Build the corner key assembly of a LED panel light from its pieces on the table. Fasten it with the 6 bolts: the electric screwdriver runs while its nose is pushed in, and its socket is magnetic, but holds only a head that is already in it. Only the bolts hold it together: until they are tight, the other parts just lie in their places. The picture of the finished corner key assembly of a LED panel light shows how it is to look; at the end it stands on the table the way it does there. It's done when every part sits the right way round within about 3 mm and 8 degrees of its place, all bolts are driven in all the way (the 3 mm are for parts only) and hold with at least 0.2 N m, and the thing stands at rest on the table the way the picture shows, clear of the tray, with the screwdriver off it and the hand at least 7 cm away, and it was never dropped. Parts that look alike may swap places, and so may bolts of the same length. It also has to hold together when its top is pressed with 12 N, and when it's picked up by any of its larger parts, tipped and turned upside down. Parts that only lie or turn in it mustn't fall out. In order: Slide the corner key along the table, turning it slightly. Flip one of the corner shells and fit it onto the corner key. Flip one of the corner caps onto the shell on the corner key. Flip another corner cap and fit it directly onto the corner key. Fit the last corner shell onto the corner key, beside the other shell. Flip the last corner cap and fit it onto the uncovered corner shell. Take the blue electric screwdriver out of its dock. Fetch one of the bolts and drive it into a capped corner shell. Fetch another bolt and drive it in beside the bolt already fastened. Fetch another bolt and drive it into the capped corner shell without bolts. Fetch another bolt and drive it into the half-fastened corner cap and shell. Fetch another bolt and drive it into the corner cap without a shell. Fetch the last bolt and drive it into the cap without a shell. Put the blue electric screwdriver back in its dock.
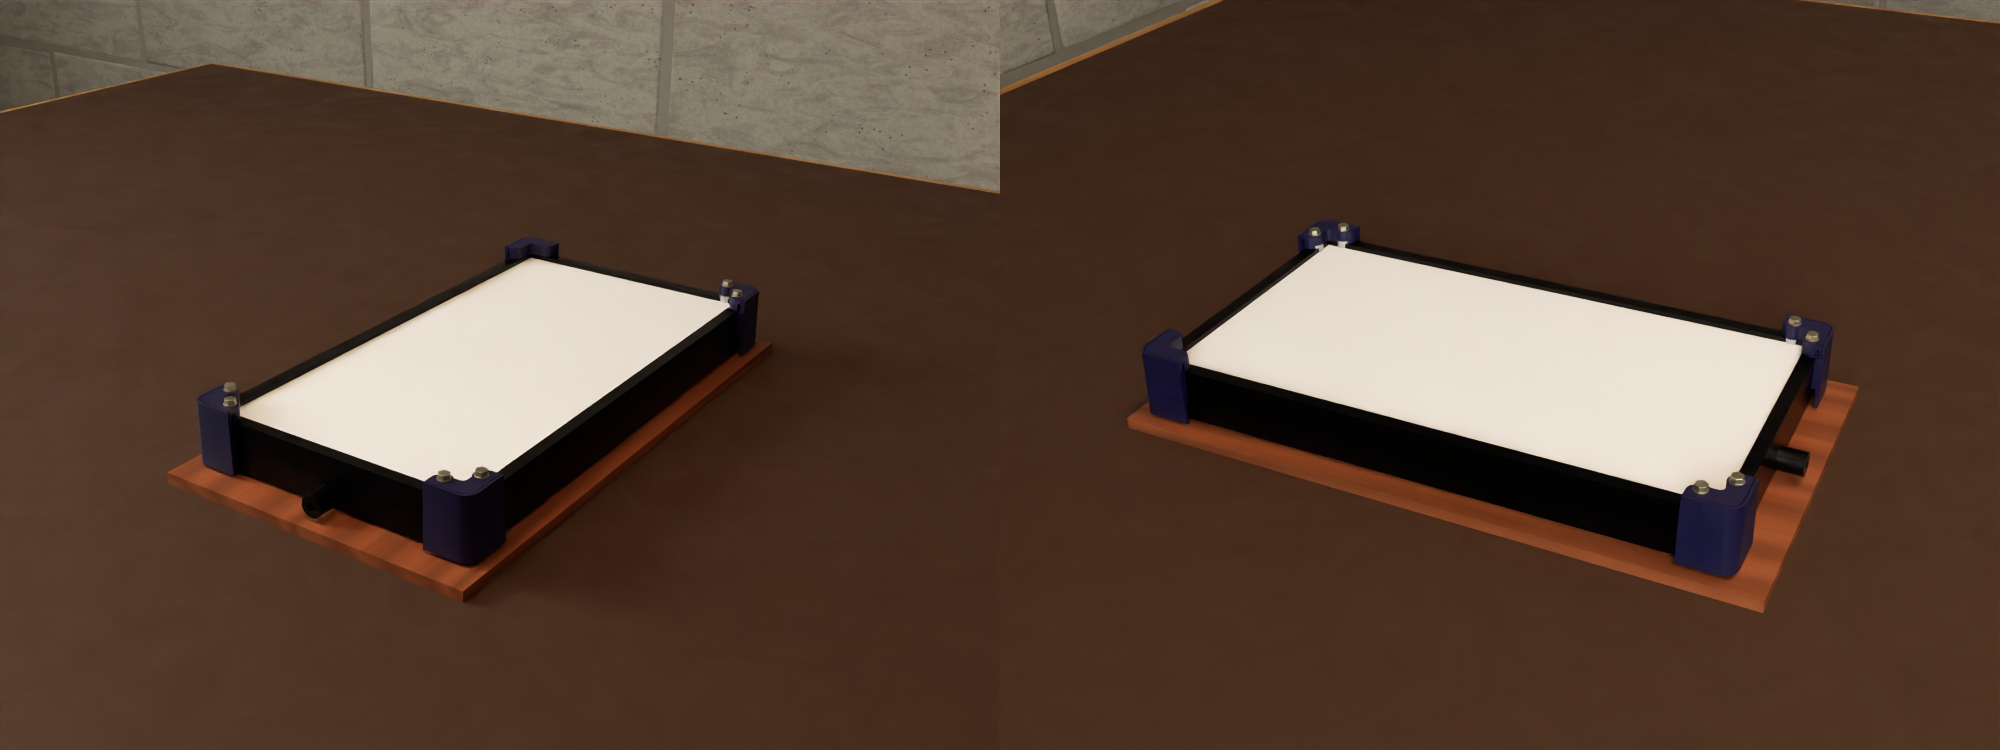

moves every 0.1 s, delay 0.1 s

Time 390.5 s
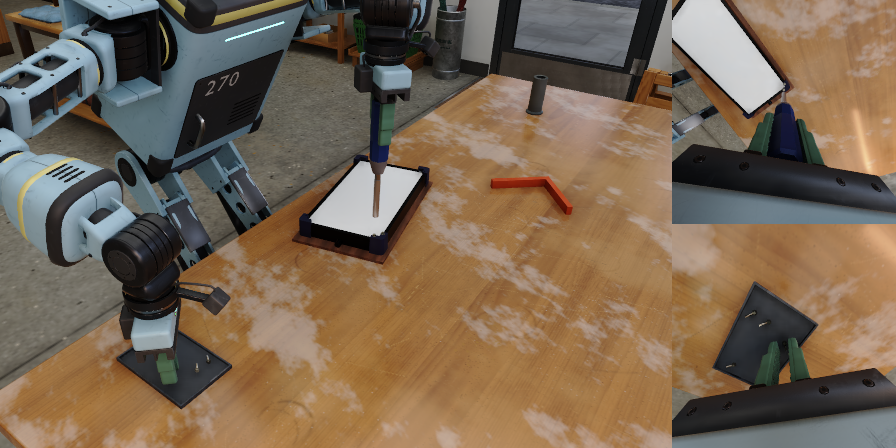C532 R439660397500600500514500401014e376584436 L517605475498600498526499404030e528561552

R500504500
R500502500
R500503500
R500501500
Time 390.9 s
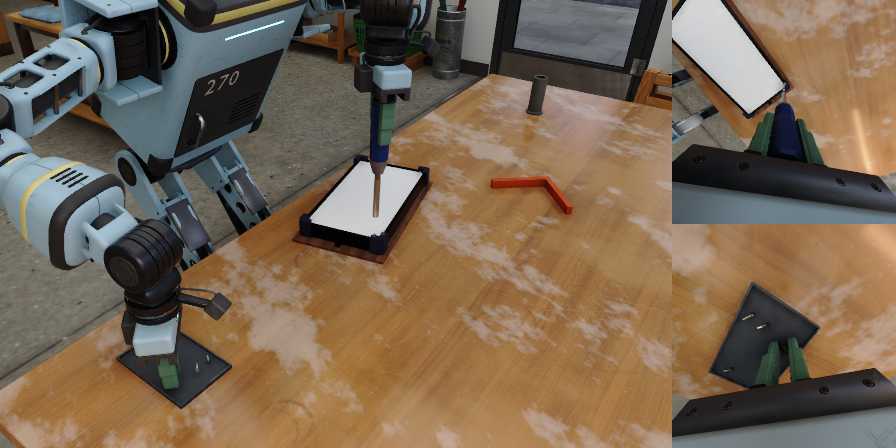C532 R439662397500600500514500401014e377583436 L517605475498600498526499404030e528560552

hold
R500500500500500500497
R500500500
R500500500500500500497
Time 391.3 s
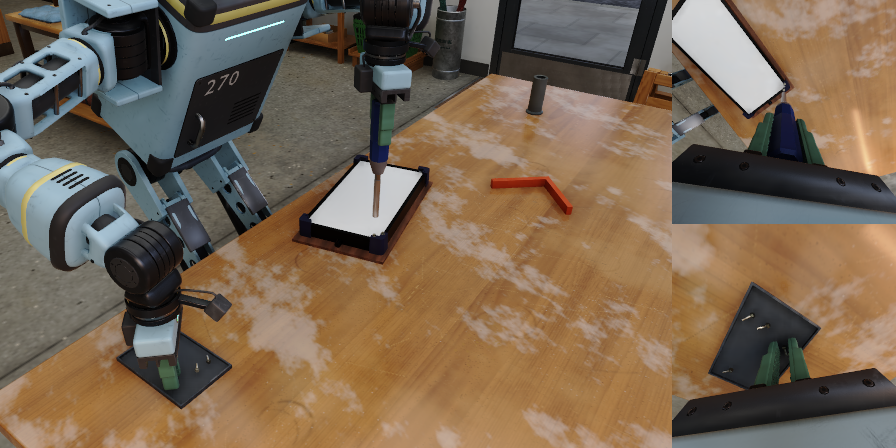C532 R440663397500600500514500401011e377584436 L517605475498600498526499404030e528560552

hold
R500500500500500500497
hold
hold
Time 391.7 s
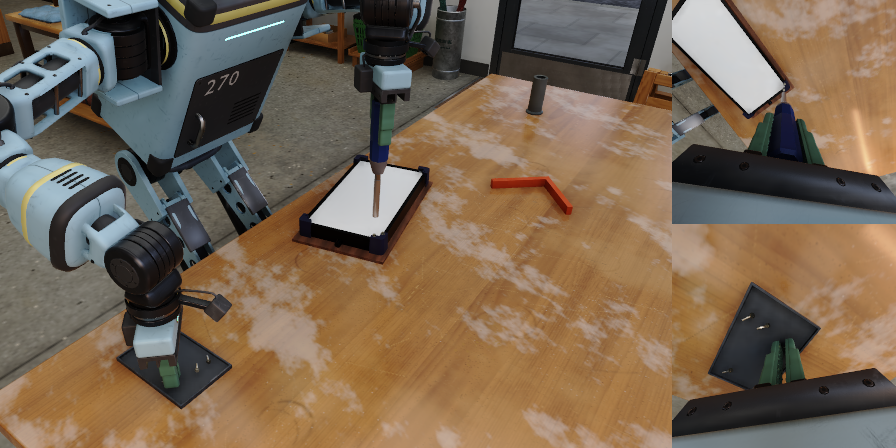C532 R440663397500600500514500401006e377584436 L517605475498600498526499404030e528560552

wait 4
R500499501
R502498504
R504498506
R504500506
R504501505500500500506
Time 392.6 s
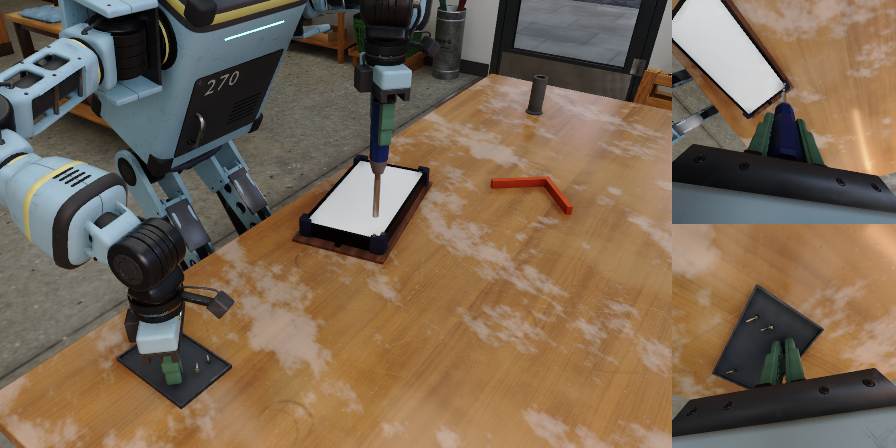C532 R440662399500600500513500401006e377584436 L517605475498600498526499404030e528560552

hold
hold
hold
hold
R499496500
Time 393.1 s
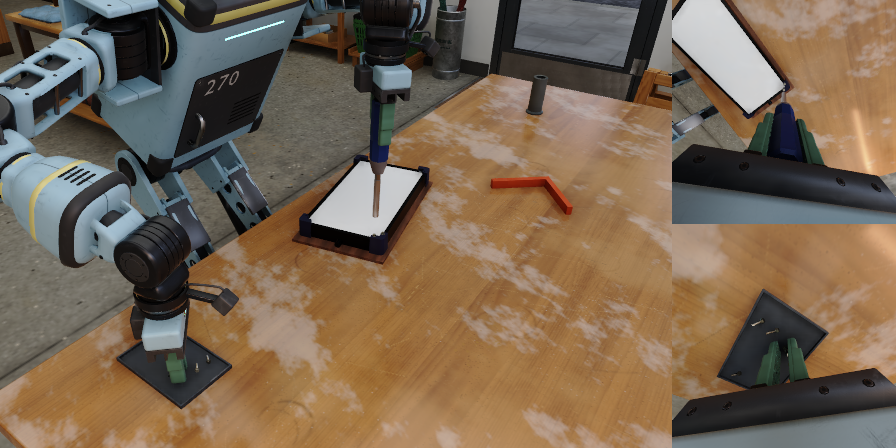C532 R441663400500600500513500401012e377584435 L517605475498600498526499404030e528560552

R499490500
R496485499
R492484499
R492487499
